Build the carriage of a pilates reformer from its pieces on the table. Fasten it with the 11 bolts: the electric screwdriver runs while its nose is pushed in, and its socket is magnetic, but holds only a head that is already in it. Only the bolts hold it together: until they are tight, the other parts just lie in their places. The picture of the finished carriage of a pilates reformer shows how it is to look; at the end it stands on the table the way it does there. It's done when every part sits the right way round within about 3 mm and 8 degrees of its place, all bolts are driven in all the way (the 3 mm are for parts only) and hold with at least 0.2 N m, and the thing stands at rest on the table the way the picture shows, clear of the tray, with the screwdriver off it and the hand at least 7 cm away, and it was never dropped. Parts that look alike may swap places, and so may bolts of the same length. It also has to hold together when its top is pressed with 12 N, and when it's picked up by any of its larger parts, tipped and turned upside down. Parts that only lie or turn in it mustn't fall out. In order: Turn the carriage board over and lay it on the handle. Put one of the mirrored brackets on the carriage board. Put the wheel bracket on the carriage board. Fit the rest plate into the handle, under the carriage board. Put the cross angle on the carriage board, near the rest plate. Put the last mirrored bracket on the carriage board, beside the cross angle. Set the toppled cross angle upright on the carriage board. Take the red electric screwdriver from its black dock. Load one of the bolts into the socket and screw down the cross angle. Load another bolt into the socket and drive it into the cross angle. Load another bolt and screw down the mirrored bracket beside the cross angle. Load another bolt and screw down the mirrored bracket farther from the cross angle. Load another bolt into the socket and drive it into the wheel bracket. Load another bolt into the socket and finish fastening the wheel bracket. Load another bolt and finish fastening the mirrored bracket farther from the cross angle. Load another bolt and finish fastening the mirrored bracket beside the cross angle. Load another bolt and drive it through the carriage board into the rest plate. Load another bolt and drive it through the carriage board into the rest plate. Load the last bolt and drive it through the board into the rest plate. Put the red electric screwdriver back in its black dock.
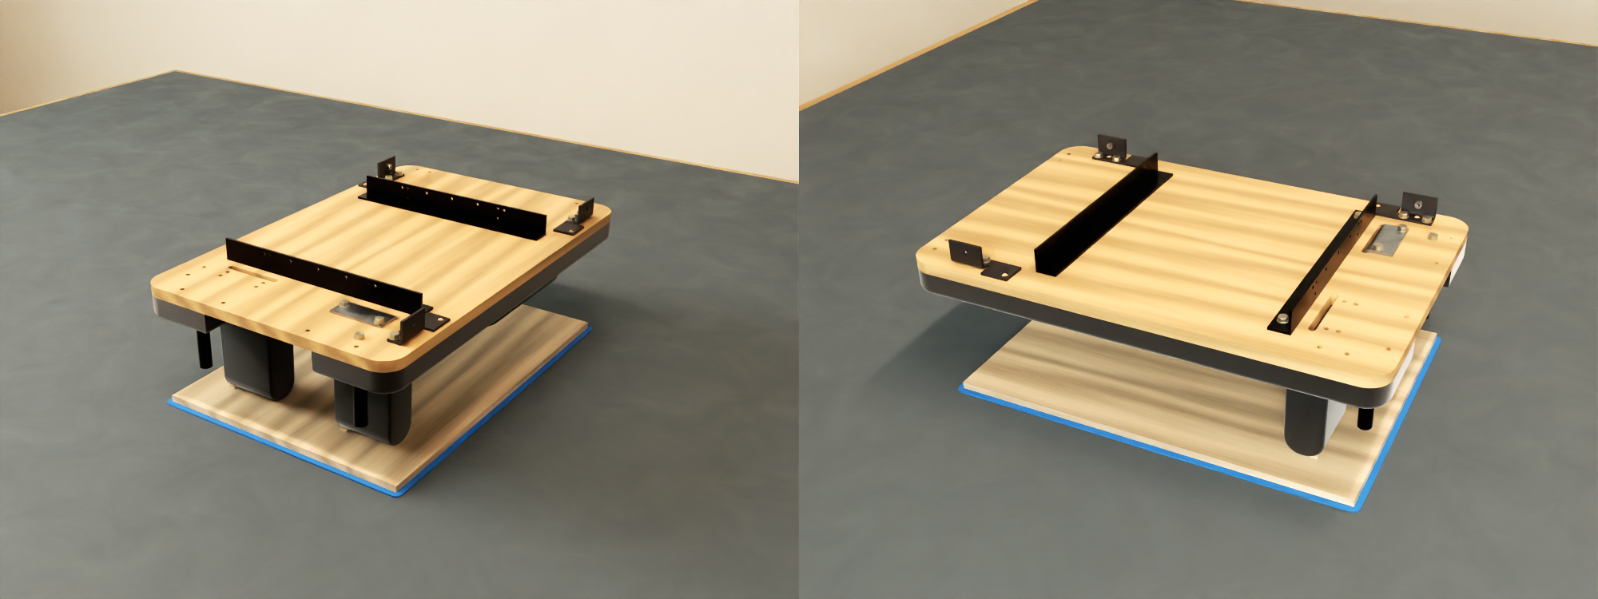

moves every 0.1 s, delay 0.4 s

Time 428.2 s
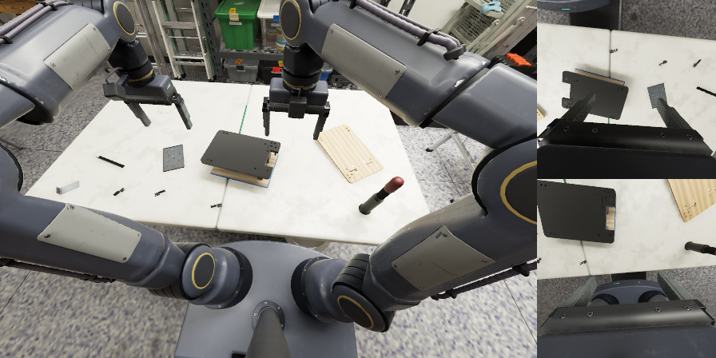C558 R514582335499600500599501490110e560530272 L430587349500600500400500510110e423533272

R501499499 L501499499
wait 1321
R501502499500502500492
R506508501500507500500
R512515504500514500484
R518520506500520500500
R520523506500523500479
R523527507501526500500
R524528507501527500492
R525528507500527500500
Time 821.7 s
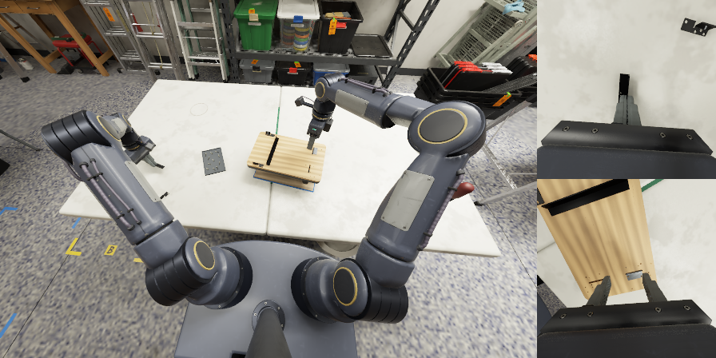C559 R544637375496600498548504588051e580560308 L372667369503600501457502410000e408569313

R471489492497525512500 L551483496504519488500
R471489492497525511494 L552484496504519488500
R471489492496525511500 L553482496504519488500
R470490493496526512495e501495493 L554481496504519487500
R470490493496526512500 L553481495504518488500
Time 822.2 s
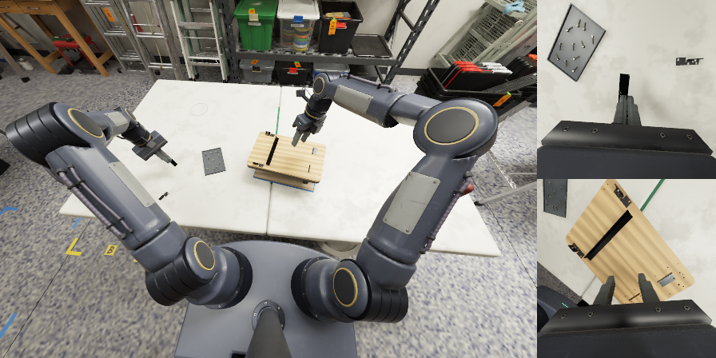C558 R524633372474597498580523556042e575558307 L390659370523597504434519428000e405561308

R472489493496525512495 L552482494504518488500
R472487494497525511500 L552481493505519488500
R474487494497525511495 L549482493504518488500
R472487493497525511500 L551483493504519488500
R476490494497523511500 L550484493504519488500e499504505
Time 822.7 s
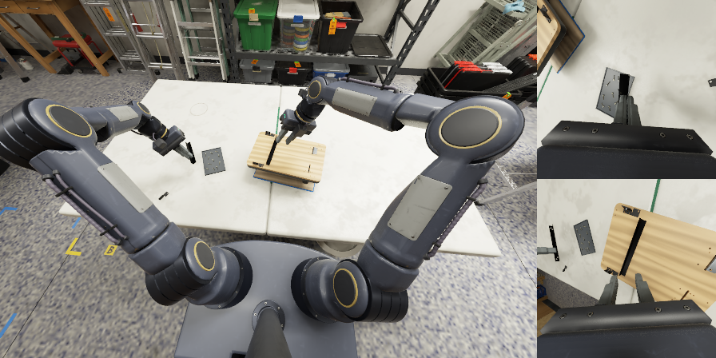C558 R509628369458590506590541517031e575553302 L415651368542591500420537452000e407556303

R479491494497520509500 L550481493504519488500
R486493495498514507500 L547480494504518488500
R492496497499507504500 L548481495505518488500
R498498499 L548483495504518488500
L548483495504518488500
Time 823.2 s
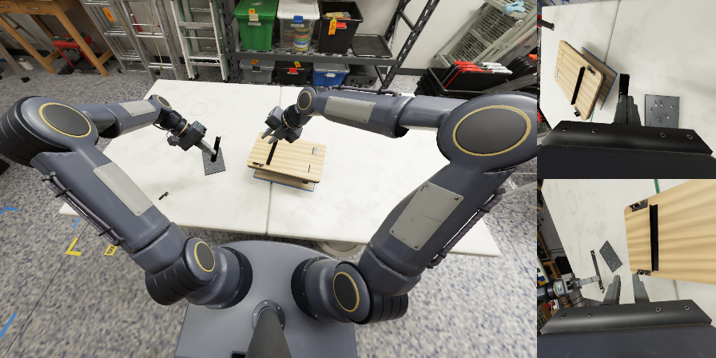C558 R499618367447581524577558473021e574542294 L447637367559580488419558487000e411551306

L546485494504517489500
R501499498500500500500 L540486493504514491500
L530489494503511493500
L516494496
hold
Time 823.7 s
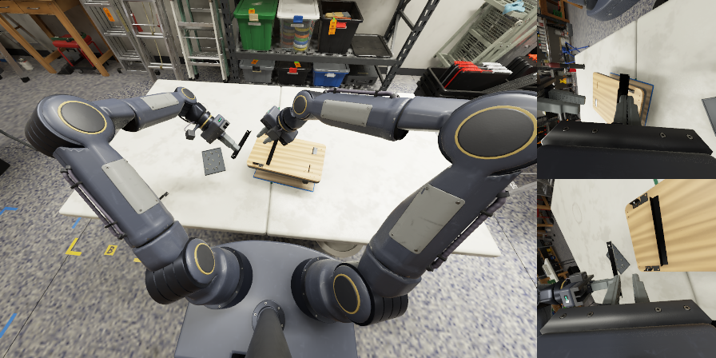C558 R490621365445578528569562463021e569545293 L470632362569566471436575518000e410559310

L500499499500500500500
hold
hold
hold
hold
hold
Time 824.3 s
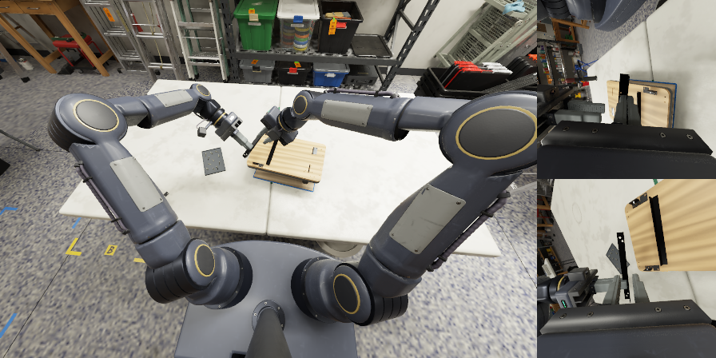C558 R490621365445578528569562463021e569545292 L480629361570561464446579529000e413561315

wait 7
R499502500
R495507502
R491512504501500499500
R490515504
R491514504
R493510503
R495506501
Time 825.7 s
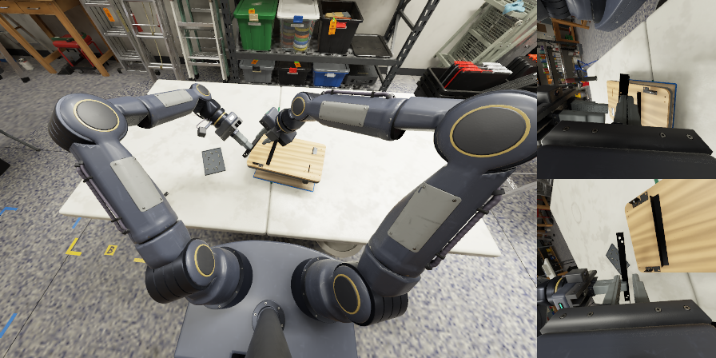C558 R494617366445578529569562462021e571540293 L484624362569561463446579530000e417557317

hold
R500500499
R501499500501501500479
hold
R500499499
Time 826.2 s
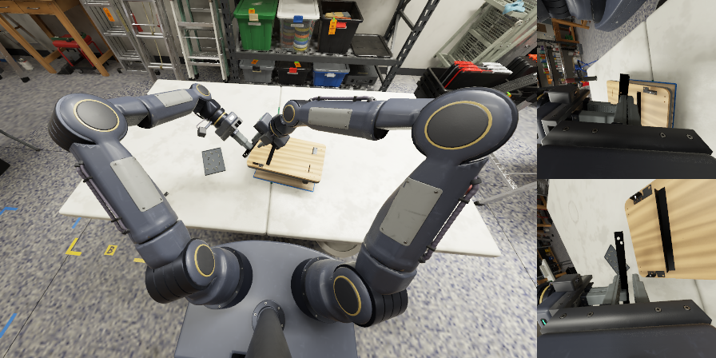C558 R485629368446579529570562464021e564547299 L480629361570561464446579529000e413561314

hold
hold
hold
hold
hold
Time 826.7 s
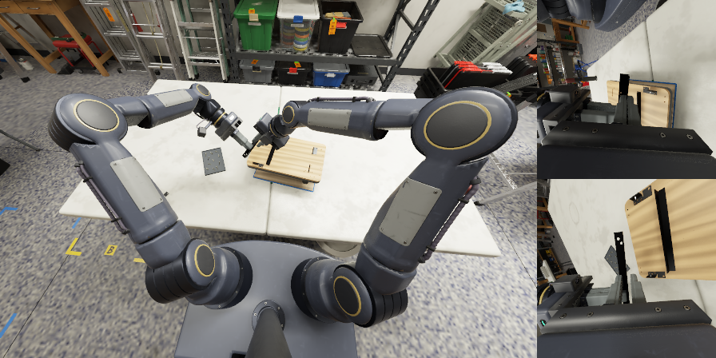C558 R485629368446579530570562464007e564547298 L480629361570561464446579529000e413561315

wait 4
L501500499500500500520
hold
hold
hold
L501499498
hold
hold
L496496501
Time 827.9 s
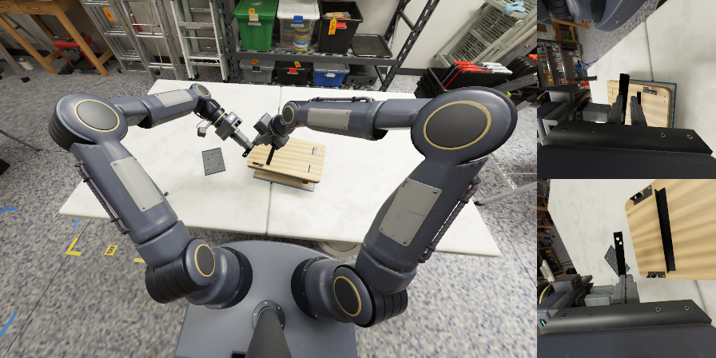C558 R485629368446579530570562464000e564547298 L480629361570561464446579528020e413562315

L490490505
R505501499499499499500 L483484508
R511503499498499497500 L477480510
R523506499497498493500 L476478510
R534509499496496489500 L480479508
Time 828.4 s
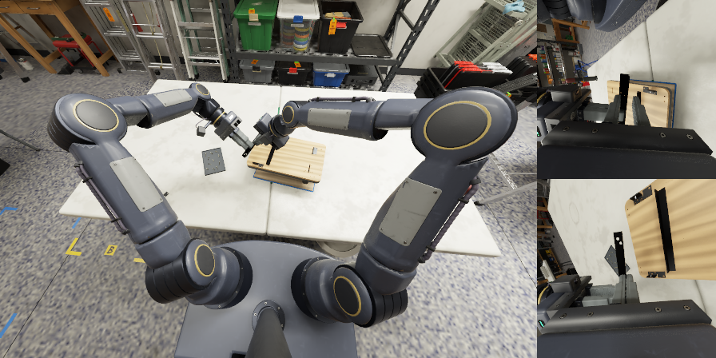C558 R485629368446579530570562464000e564547298 L480628361570561464446579528020e413561314

R544512500494495486500 L487485505
R553516502493495483500
R555516502493495482500
R555514501493495482500
R554513500493495482500
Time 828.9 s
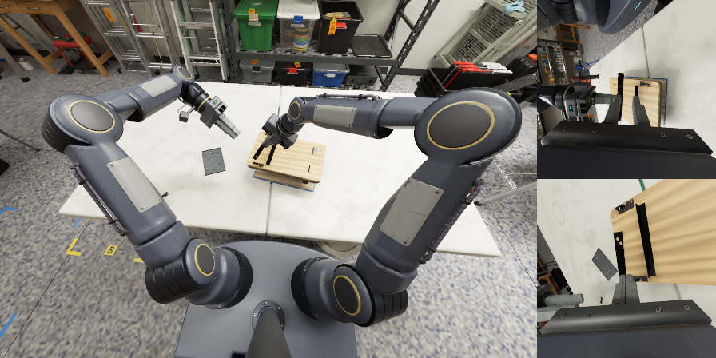C558 R496632368455586523578551464000e565547298 L468618366570561464446579528020e412561313

R554513499493494482500
R547515498493495485500e502508510
R537517497495496488500
R525517498497498491500
R514516499498499495500
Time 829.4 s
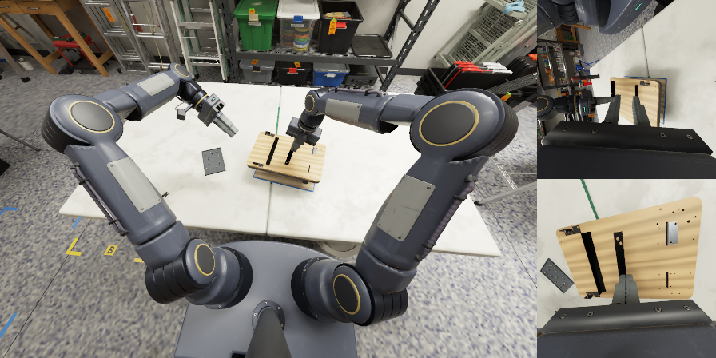C558 R524640369483598508593518468000e566549300 L467617367570561464446579528020e412561313

R505510499 L500499499
R502504499
hold
hold
hold
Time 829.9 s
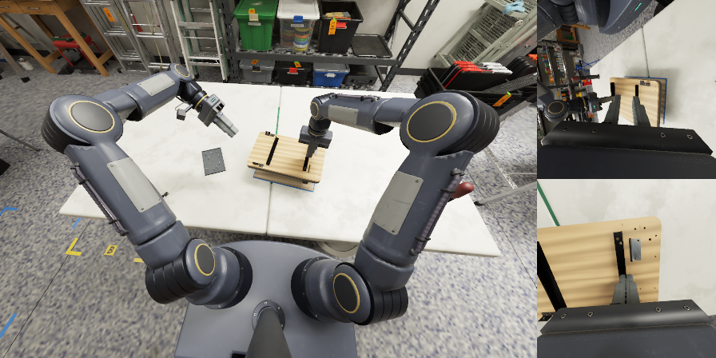C558 R539649368499600500596501472000e566552304 L467617367570561464446579528020e412561313

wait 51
R500500499500500499500
R501502498
R501504498501499498500
R501504498
R500503498500500500500
R501502498
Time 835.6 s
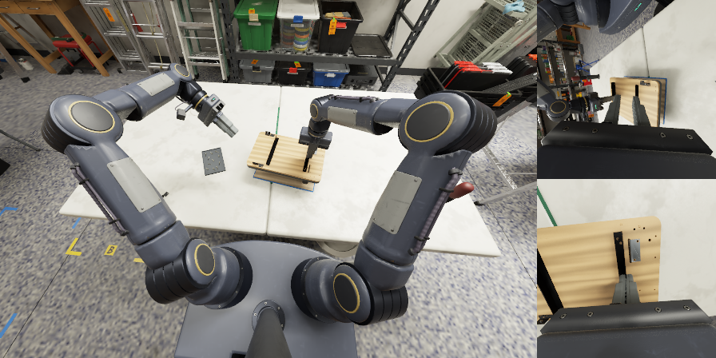C558 R539650368500600500596500472000e566553305 L467617367570561464446579528020e412561313

R501502499
hold
R501500499
hold
hold
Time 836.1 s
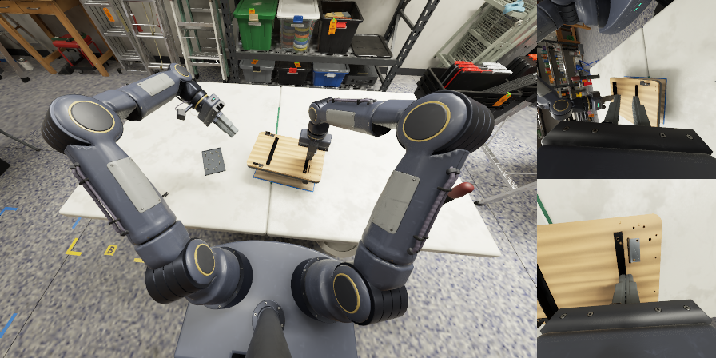C558 R539652368501600500596499472000e565553305 L467617367570561464446579528020e412561313

R501500499500500500514
R501500499500500500510
hold
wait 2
R500499499
R500498499500500500510
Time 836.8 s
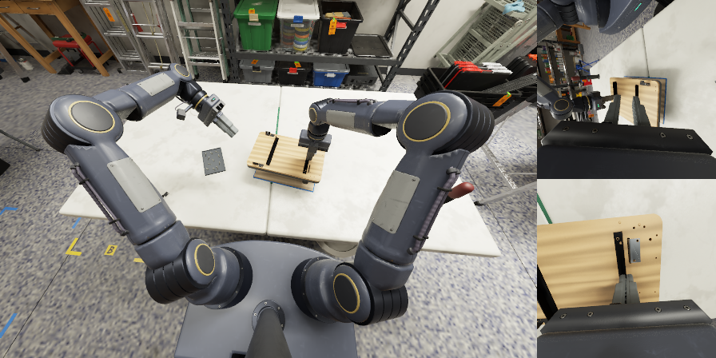C558 R539652368501600501596499472000e565553305 L467617367570561464446579528020e412561313

R500494499
R500488498500500500521
R500483498
R499480498500500500518
R499480499
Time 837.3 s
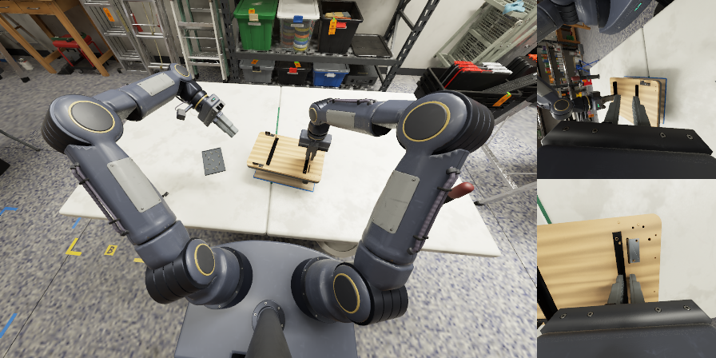C558 R540652368501600500596499472010e565553305 L467617367570561464446579528020e412561313

R500482499
R500488499
hold
hold
hold
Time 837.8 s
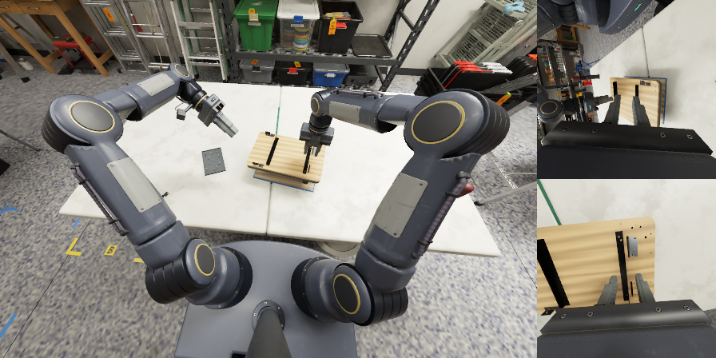C558 R539643367501600500596499472032e566550302 L467617367570561464446579528020e412561313

hold
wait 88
B500496500
B500484500
B500468500
B500456501
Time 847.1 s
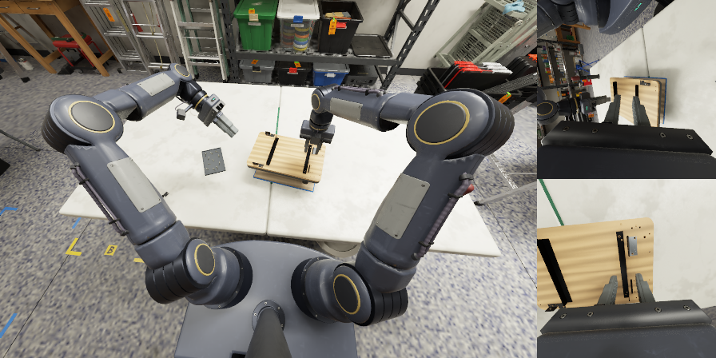C558 R539641367501600500596499472032e566550301 L467617367570561464446579528020e412561313

B500452501
B500456500
B500469500
B500487500
hold
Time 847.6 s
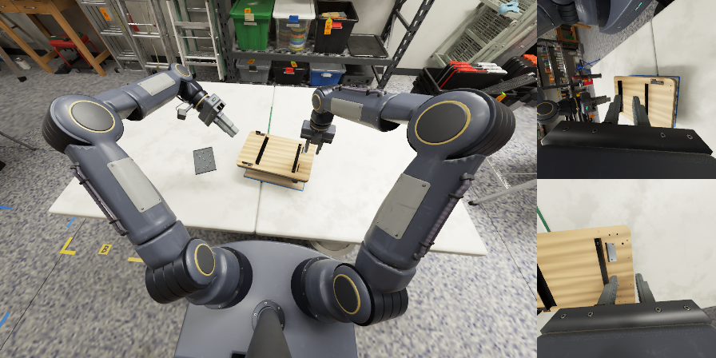C559 R543639368501600500596499471032e566548302 L471615368570561463446579529020e412559316

hold
hold
hold
hold
hold
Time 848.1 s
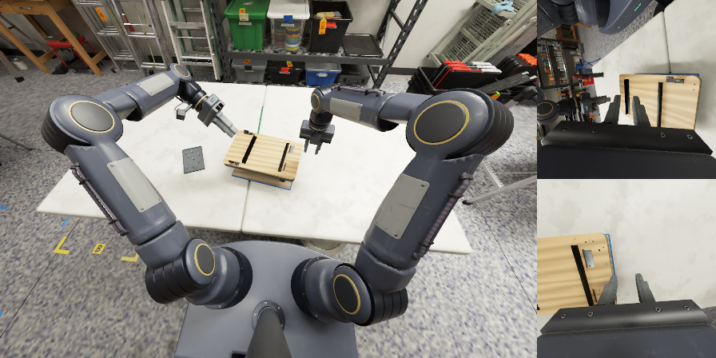C558 R543637367501600500596499472032e570546300 L472613366570561464446579528020e416557313

hold
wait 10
L498500498499498500500
L491504497497493502500
L484508495495487504500
L477511493492481505500
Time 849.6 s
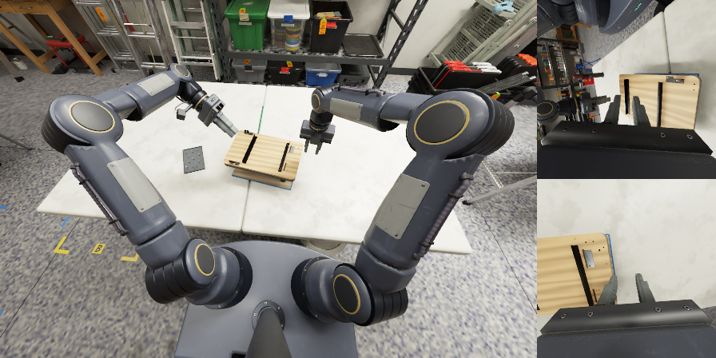C558 R544637366501600500596499472032e570546300 L472613366570561464446579528020e416557313

L472512492491478505500
L469514491490476506500
L468514491490475506500
L467514491490476506500
L465514491489476506500
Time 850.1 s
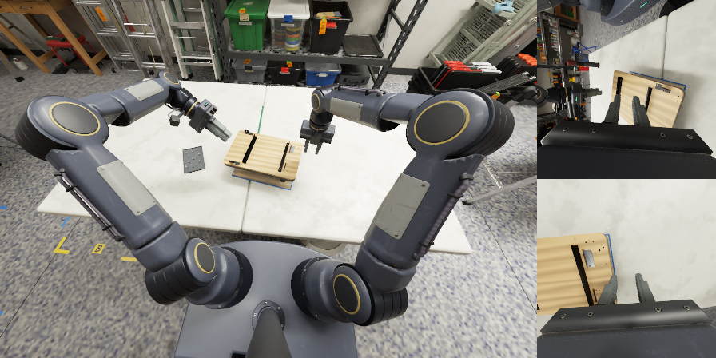C558 R544637366501600500596499472032e570546300 L466616364573562472439578512020e414554307

L466514492489476506500
L467514492489475507500
L468514491490475507500
L468514491490476506500
L467514491490476506500
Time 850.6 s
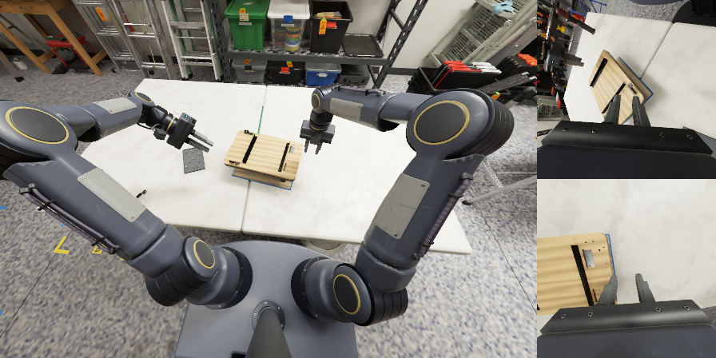C558 R542636368501600500596499472032e568545302 L445624362574567494435568465020e408547298

L466515491489475506500
L467515490489475507500
L468516490490476507500
L467515490490476507500
L466515490490476506500
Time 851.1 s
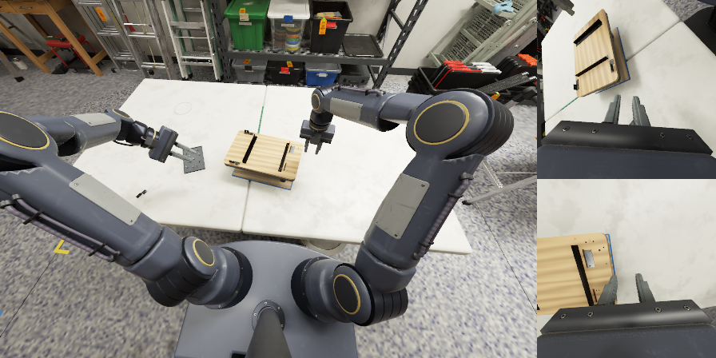C558 R542636368501600500596499472032e568545302 L427632359564576512454551427020e409543290

L465515490490476506500
L465515489490476506500
L466515488489476506500
L466515487489476507500
L465515487490476507500
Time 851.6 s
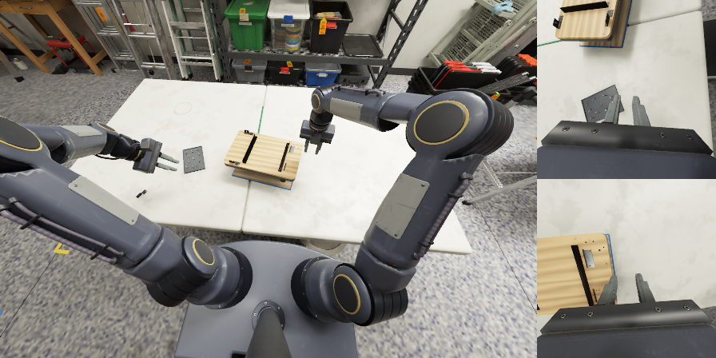C558 R542636369501600500596499472032e568545302 L409641354547586522488531406020e410541287

L465514487490476507500
L465514487489475506500
L466514487489475506500
L466515487490475507500
L466513488490476507500
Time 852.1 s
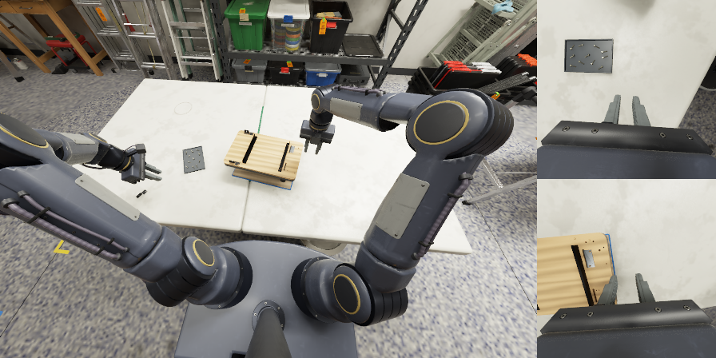C558 R542636369501600500596499472032e568545302 L390649348527594521529513405020e410541288

L467511488490477506500
L471509489491478506500
L475509488492481505500
L482508491494486504500
L491505495496493502500
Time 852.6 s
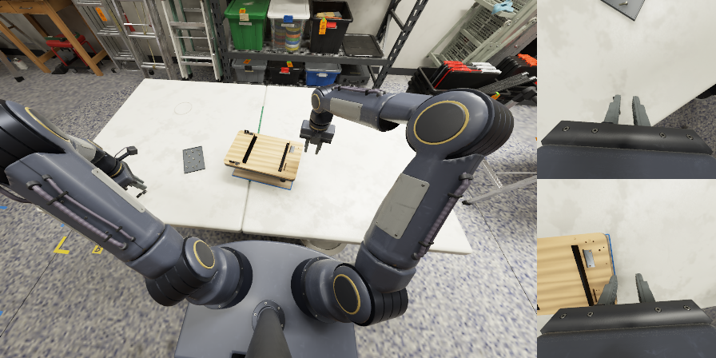C558 R542636369501600500596499472032e568545302 L373656342510599511564502424020e409545296

L498501498499498501500
hold
hold
hold
hold
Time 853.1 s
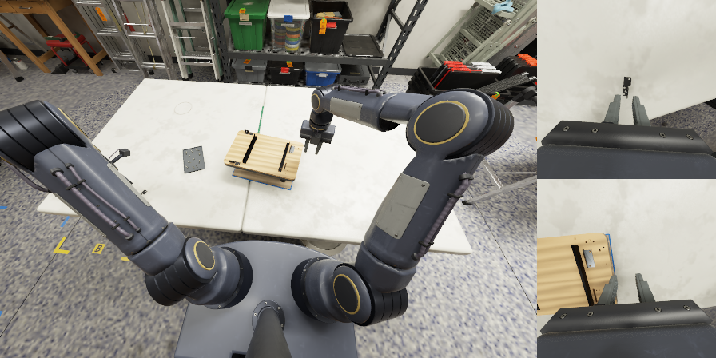C558 R542636368501600500596499472032e568545302 L361661338501600499584499445020e409550304

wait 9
L501503499
L501511500
L501517500500500501500
L501519500
L501515499
L500510499
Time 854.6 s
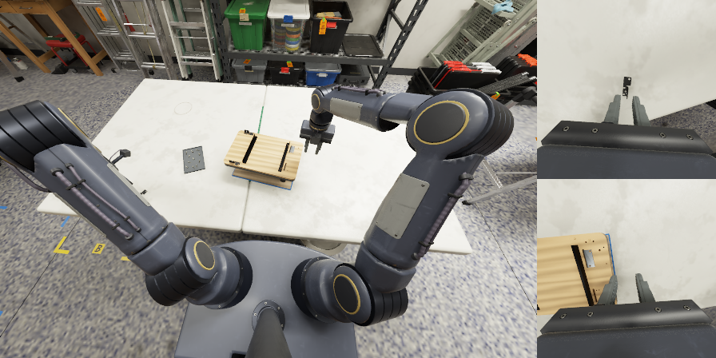C558 R542636368501600500596499472032e568545302 L361662338501600500584499445020e409551304

L500505499
hold
L501499499
L501499499500500500480
hold
